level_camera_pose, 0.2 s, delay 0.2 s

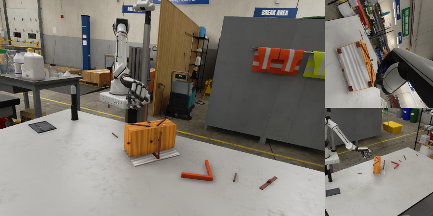R -112 299 913, 0 74 -67, 84 -36 -40, 0, tips 24 55 154, 26 77 156, 9 62 101, -14 57 89, -30 56 81. Base. Camera 503, 3 30 95, 100 -10 0
R472575478500574433584464460000t500500500i500500500m500500500r500500500l500500500 B500500500

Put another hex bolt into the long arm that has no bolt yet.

R484573476512571431595471487000t500501500i500499500l501500501
